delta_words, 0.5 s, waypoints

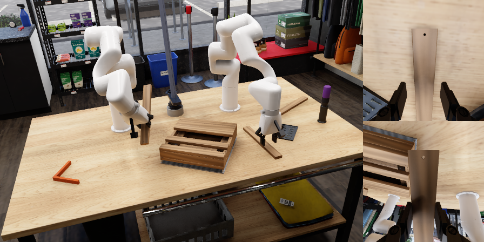R -217 729 1300, 25 80 54, -97 19 17, 37. L 369 892 1364, 0 100 0, -94 0 -34, 56. Camera 946, -3 49 87, 100 6 0

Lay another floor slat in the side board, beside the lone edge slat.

R right 101 down 22 near 8 tipnear 18 ccw 24 tipright 7 close 37 L right 0 tipaway 0
